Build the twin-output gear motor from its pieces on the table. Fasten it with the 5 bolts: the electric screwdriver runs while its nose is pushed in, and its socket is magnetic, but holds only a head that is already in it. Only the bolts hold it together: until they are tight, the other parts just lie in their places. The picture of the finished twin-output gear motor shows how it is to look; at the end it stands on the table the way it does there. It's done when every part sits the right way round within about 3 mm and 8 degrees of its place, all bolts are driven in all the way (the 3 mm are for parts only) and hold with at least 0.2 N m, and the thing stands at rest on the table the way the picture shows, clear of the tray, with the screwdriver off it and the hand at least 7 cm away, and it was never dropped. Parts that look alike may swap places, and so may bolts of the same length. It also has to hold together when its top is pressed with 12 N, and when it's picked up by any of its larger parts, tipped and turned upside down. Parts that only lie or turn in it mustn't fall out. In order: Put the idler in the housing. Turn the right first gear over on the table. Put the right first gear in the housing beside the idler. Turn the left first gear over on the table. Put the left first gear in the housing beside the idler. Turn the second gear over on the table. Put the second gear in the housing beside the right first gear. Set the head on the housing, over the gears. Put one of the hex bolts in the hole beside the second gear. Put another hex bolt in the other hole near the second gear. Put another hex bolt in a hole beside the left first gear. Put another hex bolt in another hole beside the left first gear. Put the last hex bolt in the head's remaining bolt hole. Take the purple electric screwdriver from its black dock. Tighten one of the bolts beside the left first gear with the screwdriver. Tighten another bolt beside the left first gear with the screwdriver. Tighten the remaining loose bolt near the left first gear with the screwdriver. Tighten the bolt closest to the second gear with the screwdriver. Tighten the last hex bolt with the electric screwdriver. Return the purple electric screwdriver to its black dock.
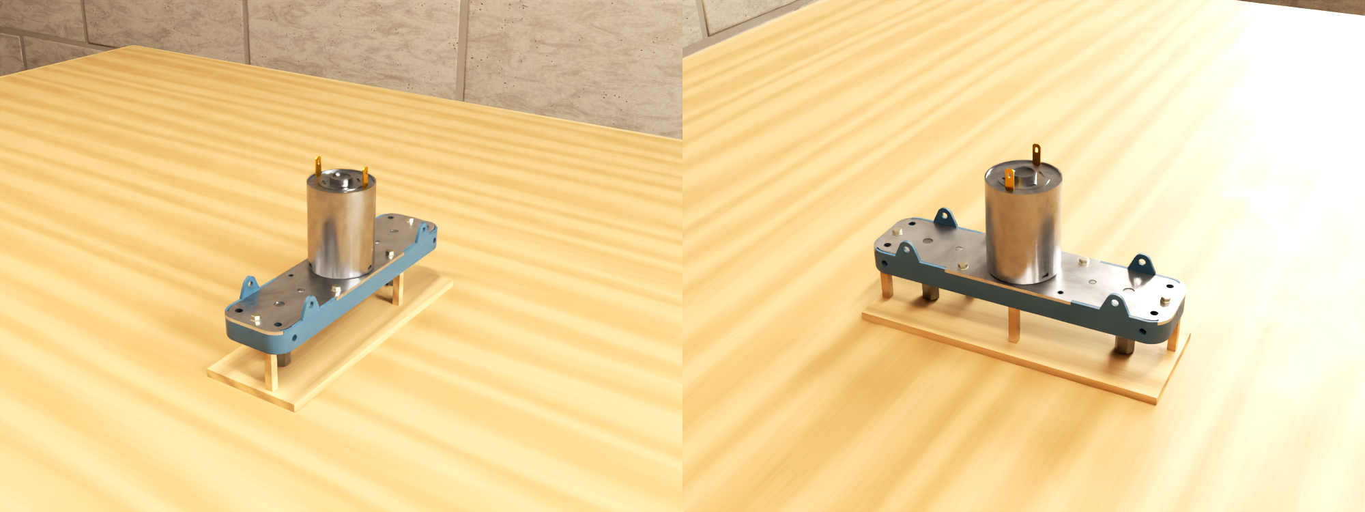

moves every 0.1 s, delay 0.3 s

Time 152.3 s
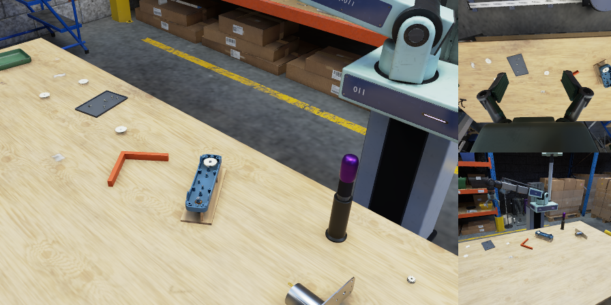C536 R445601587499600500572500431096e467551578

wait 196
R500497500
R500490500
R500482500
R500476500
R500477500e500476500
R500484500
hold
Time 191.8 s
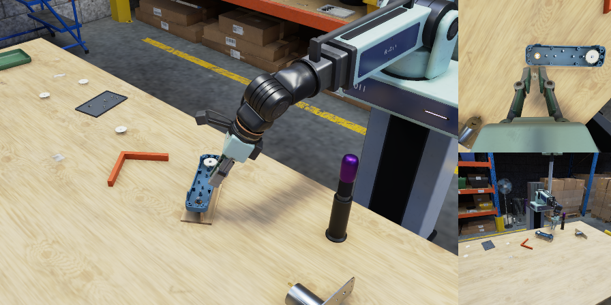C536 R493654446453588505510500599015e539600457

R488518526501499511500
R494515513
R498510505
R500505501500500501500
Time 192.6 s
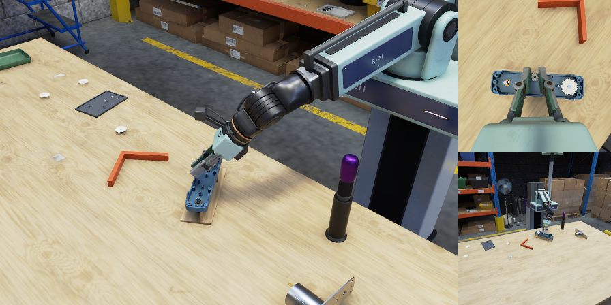C536 R483663464434575505507500600015e541614474

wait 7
R500503500
R500506500501501501500
R501509500501502501500
R501510500502502501500
R501508500
hold
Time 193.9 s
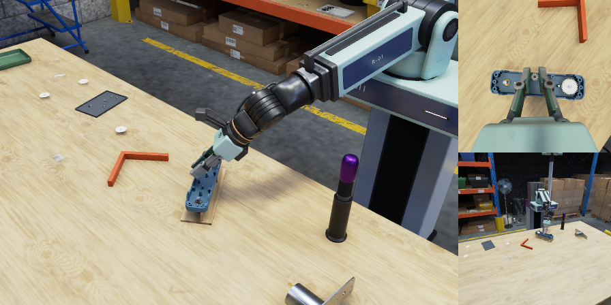C536 R483664464433574505508500600015e541615474

hold
hold
hold
hold
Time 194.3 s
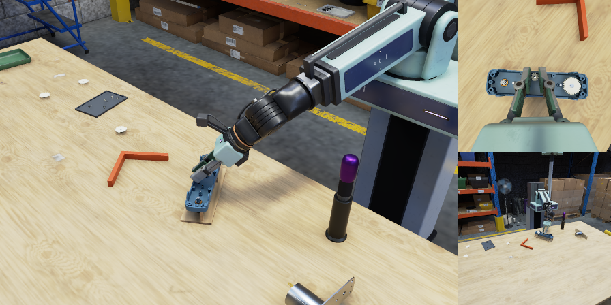C536 R483667464433574507509499600015e542618472

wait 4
R500501501499500499500
R500502501497500498500
hold
hold
R500501500
R500502500501500500500
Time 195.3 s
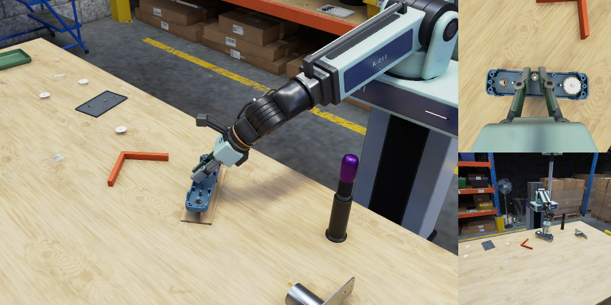C536 R483667464434575506509500600015e541617473

hold
R500502500
R500502500
R500502500
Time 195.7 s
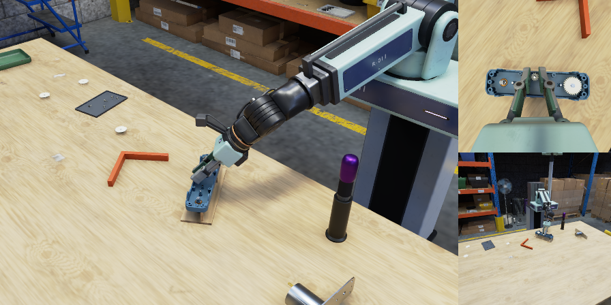C536 R483667464434575506509500600015e541618473

R500502500
R500502500
R500502500
hold
